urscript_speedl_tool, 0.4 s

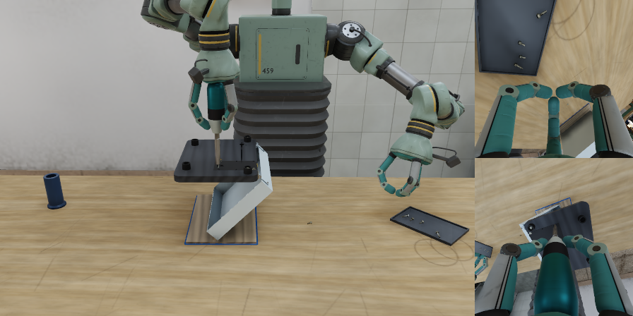R -41 237 805, 2 100 3, -63 -1 77, 23, tips 0 -19 146, 21 11 147, -11 9 146. L 373 439 853, -34 89 -31, 4 -32 -95, 8, tips 0 12 133, 10 -6 133, -10 -6 132. Base. Camera 515, 0 37 93, 100 1 0

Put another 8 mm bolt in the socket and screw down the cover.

speedl(in_tool([0.000, 0.000, 0.000, 0.00, 0.00, 0.00]), a=5) # right
rq_move(241) # right
set_thumb([0.000, 0.000, 0.000]) # right
set_index([0.000, 0.000, 0.000]) # right
set_middle([0.000, 0.002, 0.000]) # right
speedl(in_tool([0.049, 0.007, 0.005, 0.21, 0.28, -0.60]), a=5) # left
rq_move(239) # left
set_thumb([0.000, 0.000, 0.000]) # left
set_index([0.002, -0.002, 0.000]) # left
set_middle([0.000, 0.000, 0.000]) # left
set_base([0.000, 0.000, 0.000])
